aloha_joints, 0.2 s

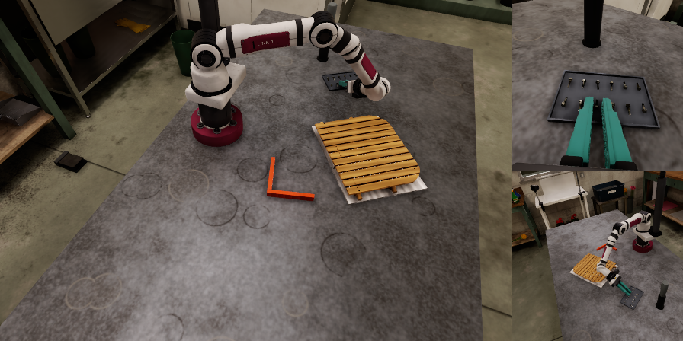R joints -25 75 64 39 84 19, 344 386 17, -46 72 -53, 84 54 0, 12. Camera 403 -648 745, -23 56 -79, 93 38 0
[-0.436, 1.312, 1.123, 0.676, 1.468, 0.325, 0.15]

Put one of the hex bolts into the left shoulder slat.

[-0.436, 1.312, 1.128, 0.679, 1.465, 0.321, 0.11]
